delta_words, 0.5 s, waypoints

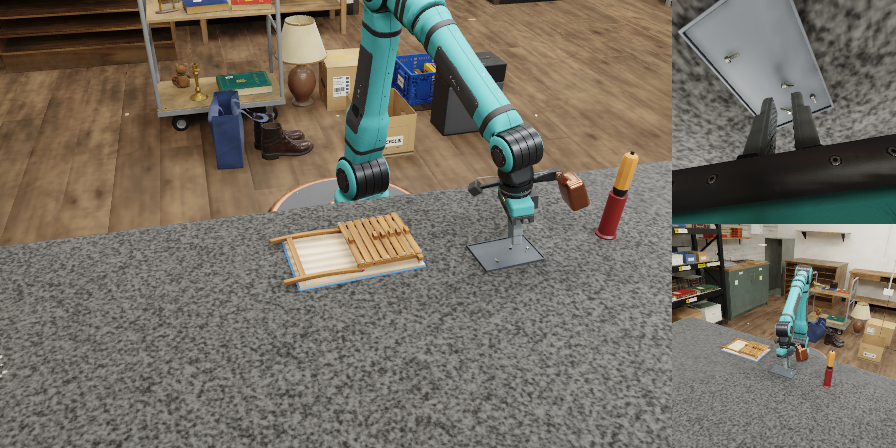R 403 811 1081, 16 99 1, -5 0 100, 16. Base. Camera 855, 0 58 81, 100 0 0

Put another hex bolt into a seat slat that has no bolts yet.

R left 1 up 9 tipaway 2 ccw 36 tipright 6 close 5 B500500500
